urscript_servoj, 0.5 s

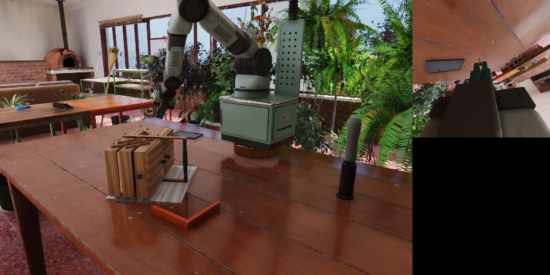R joints 2 54 -48 134 0 -9 -80, 212 -392 904, -15 -61 -78, 78 -56 29, 6. Camera 1039 683 1165, -70 -66 -27, -69 73 -1
servoj([0.0277, 0.9393, -0.8353, 2.3406, 0.0022, -0.1617, -1.3953])
rq_move(238)

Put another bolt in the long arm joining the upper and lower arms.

servoj([-0.5128, 1.2035, -1.0644, 2.2318, 0.1436, 0.0650, -1.2938])
rq_move(255)
